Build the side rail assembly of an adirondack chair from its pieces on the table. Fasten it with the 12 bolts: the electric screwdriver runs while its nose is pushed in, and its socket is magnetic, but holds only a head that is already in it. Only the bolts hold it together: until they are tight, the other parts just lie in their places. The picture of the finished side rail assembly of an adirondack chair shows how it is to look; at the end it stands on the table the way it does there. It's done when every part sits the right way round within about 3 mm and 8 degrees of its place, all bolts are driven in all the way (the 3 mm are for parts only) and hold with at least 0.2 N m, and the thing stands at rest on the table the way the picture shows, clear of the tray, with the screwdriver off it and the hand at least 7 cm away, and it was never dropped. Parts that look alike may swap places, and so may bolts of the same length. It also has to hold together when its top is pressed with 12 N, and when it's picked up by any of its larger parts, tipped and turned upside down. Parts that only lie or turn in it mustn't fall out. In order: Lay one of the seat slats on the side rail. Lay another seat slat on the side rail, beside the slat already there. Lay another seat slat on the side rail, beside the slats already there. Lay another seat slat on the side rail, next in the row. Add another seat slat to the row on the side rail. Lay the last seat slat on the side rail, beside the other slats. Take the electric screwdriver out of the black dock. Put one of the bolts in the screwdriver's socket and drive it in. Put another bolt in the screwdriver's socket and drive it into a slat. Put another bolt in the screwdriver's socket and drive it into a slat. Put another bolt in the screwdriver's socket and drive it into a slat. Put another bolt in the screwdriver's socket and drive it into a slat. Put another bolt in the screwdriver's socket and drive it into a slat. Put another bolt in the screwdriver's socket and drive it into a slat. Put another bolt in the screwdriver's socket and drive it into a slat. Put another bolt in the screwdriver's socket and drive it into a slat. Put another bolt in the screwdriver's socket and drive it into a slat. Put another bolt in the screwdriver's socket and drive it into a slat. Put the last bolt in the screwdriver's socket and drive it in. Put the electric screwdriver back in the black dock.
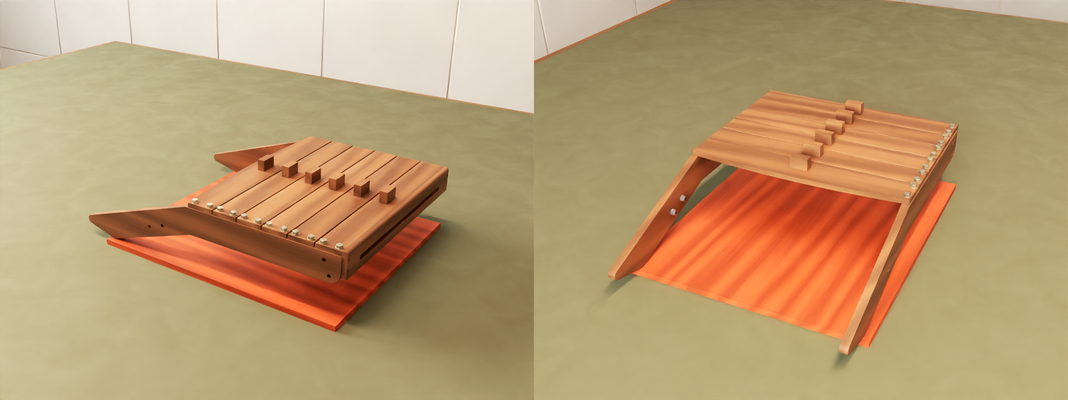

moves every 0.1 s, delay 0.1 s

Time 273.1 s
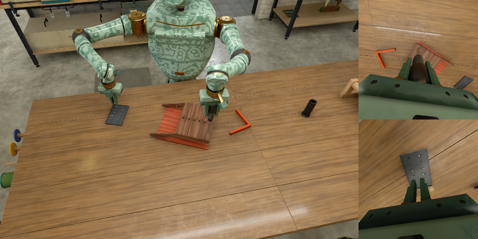C550 R412746480502600497599498487010e369682540 L532704427500600501400500492034e568674483

R501506501500524500500
R502509502500534500500
R502512503500541500500
R502512502500544500500
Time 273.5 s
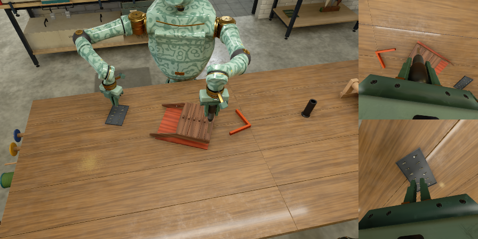C550 R412749481501600497588498453010e369685540 L532704427500600501400500492034e568674483

R503512502500544500500
R503511502500544500500
R502510503500542500500
R502510502500537500500
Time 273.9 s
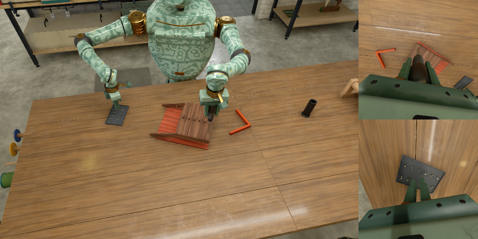C550 R413754481499600497539498408010e370689540 L532704427500600501400500492034e568674483

R502507501500528500500
R501504502500518500500
R500501502500509500500
R500500501
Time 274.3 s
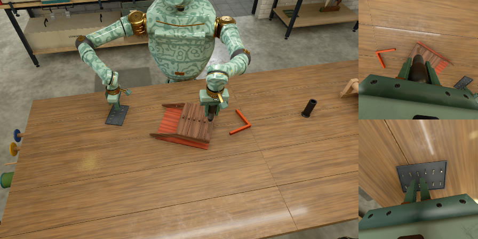C550 R413758481498600498496498400010e370692540 L532704427500600501400500492034e568674483

hold
hold
hold
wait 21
R500506500
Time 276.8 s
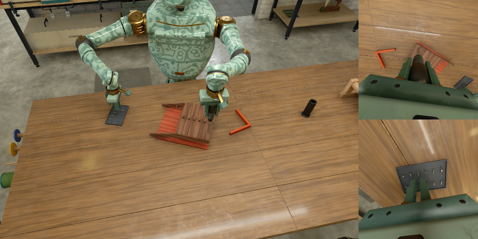C550 R413758481498600498494498400010e370692540 L532704427500600501400500492034e568674483

R500516499
R501519500
R501516500
R500510501
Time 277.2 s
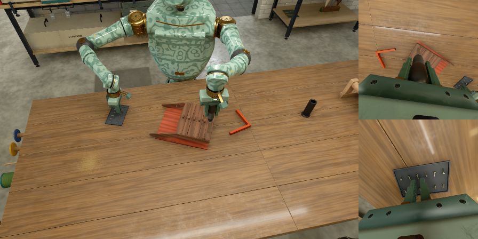C550 R413764481498600499494499400010e371695539 L532704427500600501400500492034e568674483

R500503501
hold
hold
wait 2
R500501501
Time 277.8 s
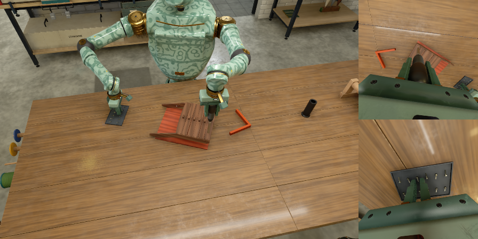C550 R413766481498600498494498400010e371696539 L532704427500600501400500492034e568674483

hold
R500502500
hold
R500501501
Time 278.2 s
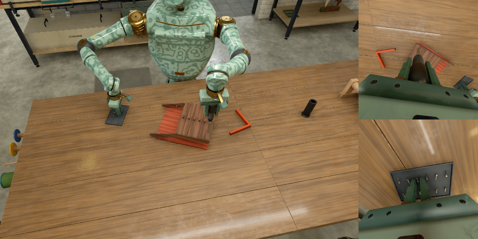C550 R413767481498600498494498400010e371696539 L532704427500600501400500492034e568674483

R499501501
R499502501
R500502501
R500499501
hold
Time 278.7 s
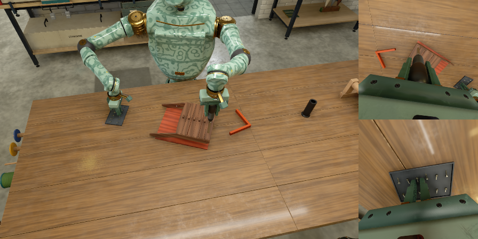C550 R413768481498600498494498400010e372697539 L532704427500600501400500492034e568674483

hold
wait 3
R500500500500500500497
R500500500499500500508
R500499501499500500497
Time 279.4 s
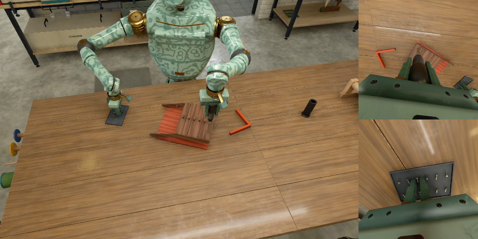C550 R413768481498600498494498400010e372697539 L532704427500600501400500492034e568674483

hold
hold
R501500500500499500497
hold
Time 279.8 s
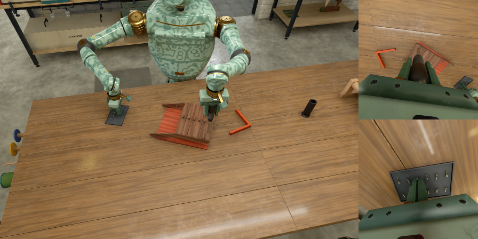C550 R413767481498600498494498400002e371696539 L532704427500600501400500492034e568674483

hold
R500500501500500500508
hold
hold
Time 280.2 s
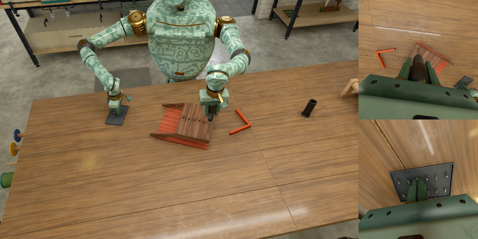C550 R413768481498600498495498400002e371697539 L532704427500600501400500492034e568674483

R500500501500501500508
hold
hold
hold
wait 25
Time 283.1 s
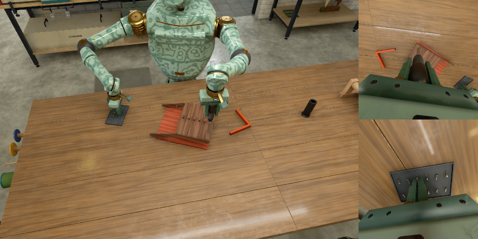C550 R413768481499600498494498400002e371697539 L532704427500600501400500492034e568674483

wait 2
R500498500 L499498501
R500491500 L494498506
R502483500500499498500 L488498511
R509483502501498489500 L480498519
R517486504502498479500 L471499525
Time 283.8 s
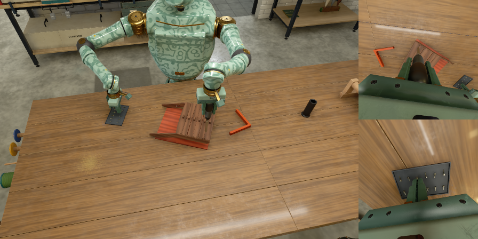C550 R414763481502600498495498400002e371695539 L528704430500600500400500492034e569674483

R521490505501498473500 L465499529
R524492505501497470500 L463498532
R524492504501497469500 L462497533
R523491504501498469500 L462497532
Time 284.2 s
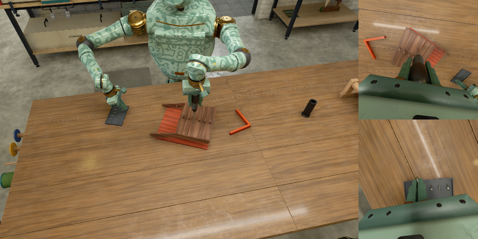C550 R424759483541591502499502400002e369696545 L513704443500600500400500492034e568673483

R522490505500498469500 L462499532
R522489505500498469500 L462500532
R522489505500499469500 L462500532
R522489504500499469500 L464500531
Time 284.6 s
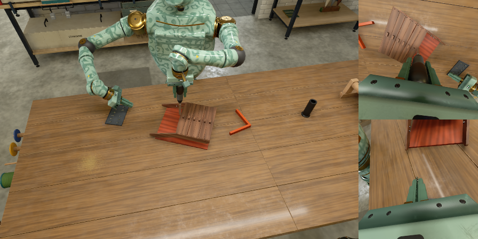C550 R434754485577563504504502400002e369701549 L496704457500600501400500492034e561670483

R524489504499499469500 L464500531
R526489505499499470500 L463500531e472499503
R529492505500500475500 L463500530
R531495504500500481500 L463501530
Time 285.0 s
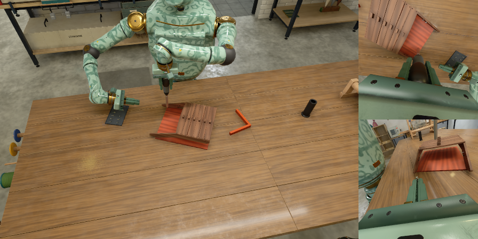C550 R445749486597524505506499400002e372711549 L480705471500600501400501492034e550669484

R527498503500500490500 L463502530
R521501502500500497500 L463502530
R512501502 L464502530
R504500502 L467502528
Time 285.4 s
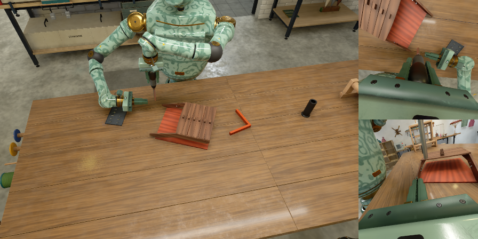C550 R456749487599511505506498400002e377719548 L463706484501600501400501492034e536667488

L476505521
L486509512
L495507505
L499502502
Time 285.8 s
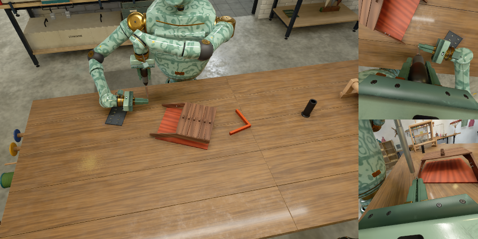C550 R456749488599511505506498400002e377719548 L454710492500600501400501492034e526668492

hold
hold
hold
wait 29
L500500499
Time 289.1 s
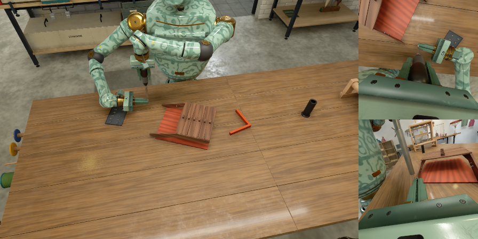C550 R456749488599511505506498400002e377719548 L454710492500600501400500492034e526669492

L501503496
L501506494
L500506495
L500504498
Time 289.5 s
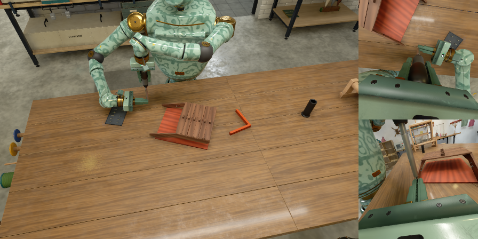C550 R456749487599511505506498400002e377719548 L454712490500600501400500492034e526670491

L500503501
L501504501
L501506501
R501497500500500499508 L500507501
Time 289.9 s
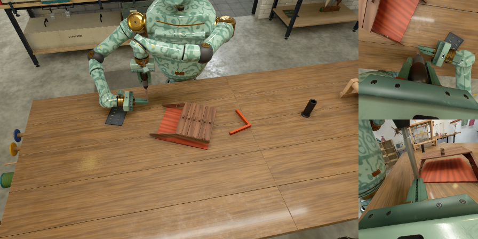C550 R456749488599512505506498400002e377719548 L454714490500600501400500492034e526672491

L500507501
L500506501
hold
R500496500 L501502501
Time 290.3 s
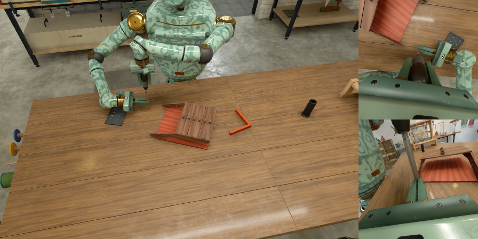C550 R456750487599512505505498400002e377719548 L454715490500600501400500492034e526673491

L501499501
R500497501 L501497501
L500499501
hold
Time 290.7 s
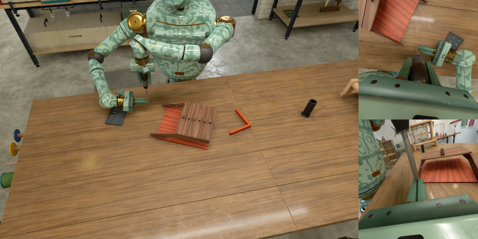C550 R456749487599511505505498400002e377719548 L454714490500600501400500492034e526672491

hold
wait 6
L501500500
L501497500
L500495501
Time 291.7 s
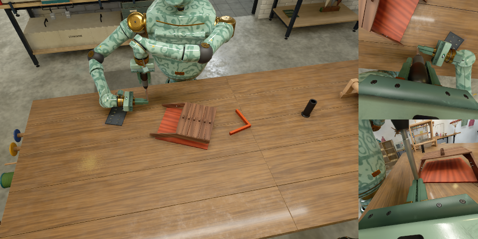C550 R456749487599511505506498400002e377719548 L454714490500600501400500492034e525672491

L500493501
R500500501500500499500 L500491503
R501500501500500496500 L500490506
R501499500500500494500 L500492507
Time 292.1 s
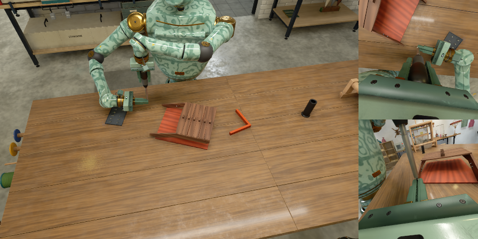C550 R456749487599510505506498400002e377719548 L454712490500600501400500492034e525670492

R501499500500500494500 L500495504
R501499501501500494500
hold
hold
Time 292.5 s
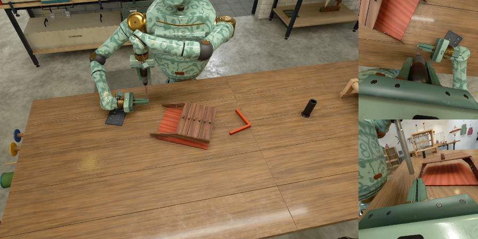C550 R457748487600501505505498400002e379722548 L454710492500600501400500492034e525668492

hold
hold
hold
hold
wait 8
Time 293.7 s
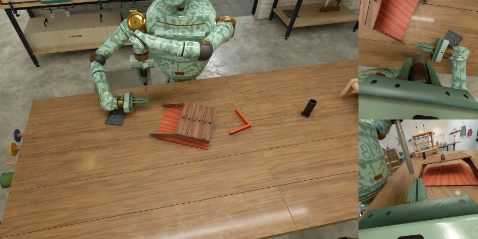C550 R457748488600500505505498400002e379722548 L454710492500600501400500492034e525668492

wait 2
L500500499
L501504496
L502507495
L501506496
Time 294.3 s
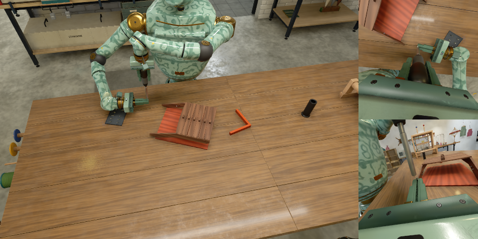C550 R457748488600500505505498400002e379722548 L454711491500600501400500492034e525669492

L501504499
L501503500
L501502500
L500504500
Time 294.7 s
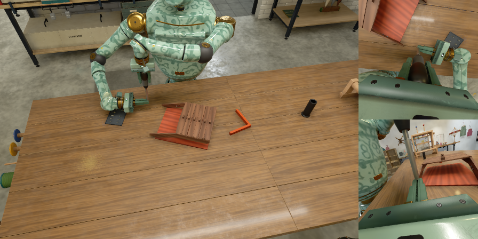C550 R457748488600500505505498400002e379722548 L454713490500600501400500492034e526671491

L500506500
L501506500
L501505500
L501504501
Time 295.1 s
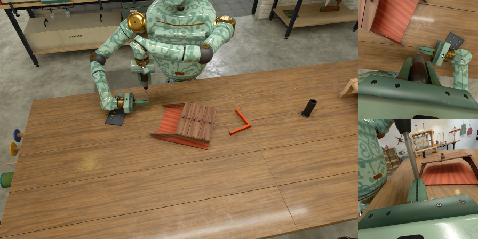C550 R457749488600501505505498400002e379722548 L454715489500600501400500492034e526672491

L501501501
L500497501
L500496501
hold
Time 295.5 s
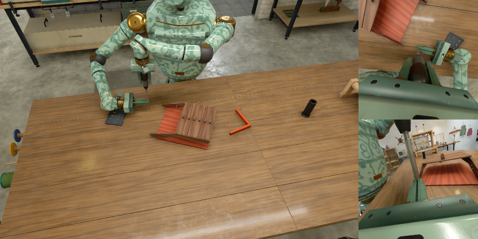C550 R457749488600500505505498400002e379722548 L454714490500600501400500492034e526672491

hold
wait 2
L501500501
L501498501
L501495501
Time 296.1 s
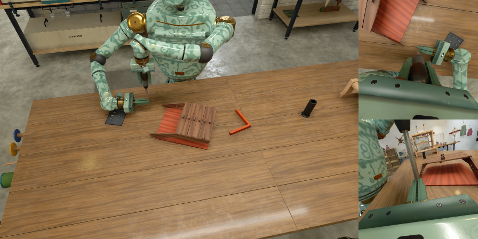C550 R457749488600500505505498400002e379722548 L454714490500600501400500492034e526671491

L500493501
L499492503
L499492506
L500493508
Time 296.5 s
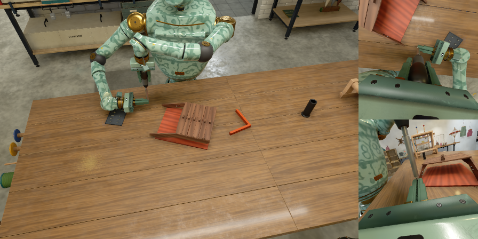C550 R457748488600500505505498400002e379722548 L454711490500600501400500492034e526670492

hold
R500500500 L500498502
hold
hold
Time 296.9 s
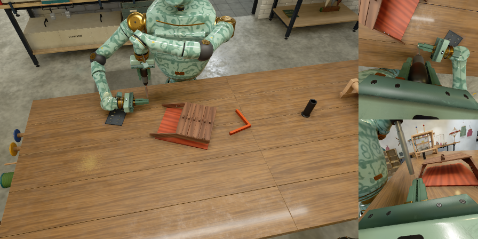C550 R457748487600500505505498400002e379722548 L454710492500600501400500492034e526668492

hold
hold
hold
hold
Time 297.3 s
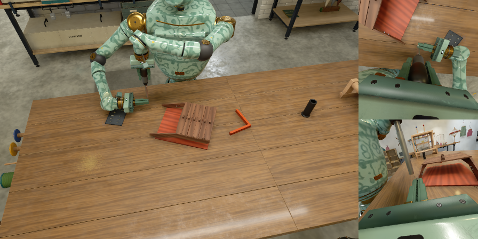C550 R457748487600500505505498400002e379722548 L454710492500600501400500492034e525668492

hold
hold
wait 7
L501500499
L501503496
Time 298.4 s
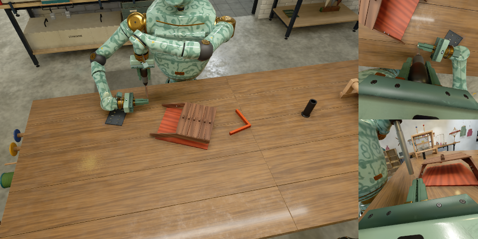C550 R457748487600500505505498400002e379722548 L454710492500600501400500492034e525668492

L501505494
L501506495
L501505497e500509499
L501503499
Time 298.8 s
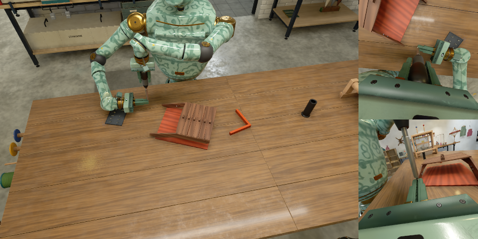C550 R457748487600500505505498400002e379722548 L454713490500600501400500492034e526670491

L500502501
L500503501
L500506501
L500507500
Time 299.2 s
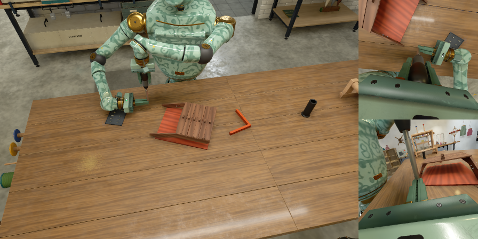C550 R456749487600501505505498400002e379722548 L454714490500600501400500492034e526673491

L500506500
hold
L501502500
L501498500
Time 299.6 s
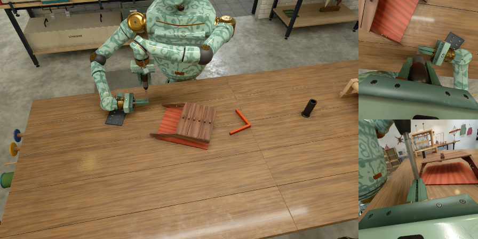C550 R457749487600501505505498400002e379722548 L454715489500600501400500492034e526674491

L501496501
L500498501
hold
hold
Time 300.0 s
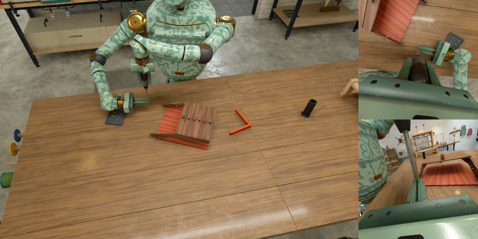C550 R457749487600500505505498400002e379722548 L454714489500600501400500492034e526672491

hold
L501500501
L501498500
L500495500
L500493502
L500492504
